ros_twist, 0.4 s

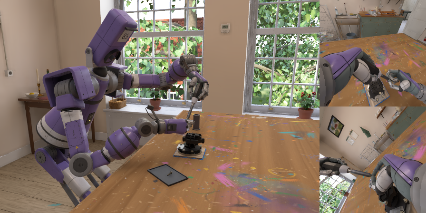R 550 33 927, 26 96 -10, 97 -26 1, 0, tips 18 40 105, 19 54 107, 6 45 63, -10 43 56. L 566 103 1027, -15 -57 -81, -99 12 10, 21, tips 14 -29 124, 23 -67 125, 6 -63 125, -10 -43 56. Base. Camera 816 -1068 1256, -34 91 -22, 94 34 -1

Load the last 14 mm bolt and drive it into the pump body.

right_twist: {linear: {x: 0.000, y: 0.000, z: 0.000}, angular: {x: 0.00, y: 0.00, z: 0.00}}
right_gripper: {position: 0.000}
right_thumb: {thumb_x: 0.000, thumb_y: 0.000, thumb_z: 0.000}
right_index: {index_x: 0.000, index_y: 0.000, index_z: 0.000}
right_middle: {middle_x: 0.000, middle_y: 0.000, middle_z: 0.000}
right_ring: {ring_x: 0.000, ring_y: 0.000, ring_z: 0.000}
left_twist: {linear: {x: -0.012, y: -0.047, z: 0.030}, angular: {x: 0.47, y: -0.23, z: -0.19}}
left_gripper: {position: 0.006}
left_thumb: {thumb_x: 0.003, thumb_y: 0.002, thumb_z: 0.000}
left_index: {index_x: 0.000, index_y: 0.000, index_z: 0.000}
left_middle: {middle_x: 0.000, middle_y: 0.000, middle_z: 0.000}
left_ring: {ring_x: 0.000, ring_y: 0.000, ring_z: 0.000}
cmd_vel: {linear: {x: 0.000, y: 0.000}, angular: {z: 0.000}}
